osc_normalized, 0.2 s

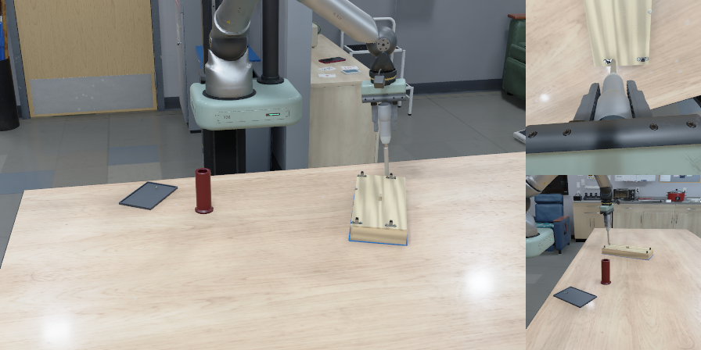R 438 355 188, 3 10 -99, -35 -93 -11, 35. Base. Camera 2039 -276 771, -90 17 -39, 19 98 0

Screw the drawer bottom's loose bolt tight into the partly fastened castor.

[0.001, 0.001, -0.010, 0.000, 0.000, 0.000, 0.54, 0.000, 0.000, 0.000]
